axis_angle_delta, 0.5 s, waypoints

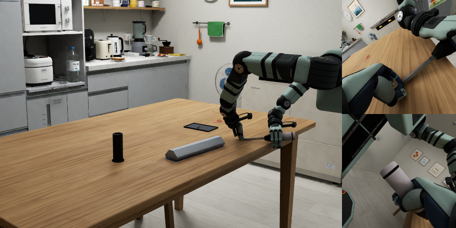R 342 -88 753, -34 40 -85, -27 82 50, 0, tips 13 40 101, 18 43 103, 4 36 101, -10 39 99. L 502 -41 760, -27 -14 -95, -47 88 0, 0, tips 14 -33 90, 16 -44 92, 6 -38 54, -9 -36 48. Base. Camera -448 1658 1326, 61 -76 -23, -78 -63 1

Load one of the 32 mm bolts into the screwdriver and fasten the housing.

right position: 0.7 0.2 0.1; rotation: -0.80 0.31 -0.51 0.3; thumb: 0.7 2.3 -1.3; index: -0.2 -2.5 -1.6; middle: 0.0 -0.2 -0.2; ring: 0.0 -0.2 -0.1
left position: -0.2 -0.1 0.0; rotation: -0.25 0.77 -0.59 0.2; thumb: 0.1 -0.3 -0.1; index: 0.1 0.4 -0.3; middle: 0.0 0.0 0.0; ring: 0.0 0.0 0.0
base: 0.0 0.0 0.0
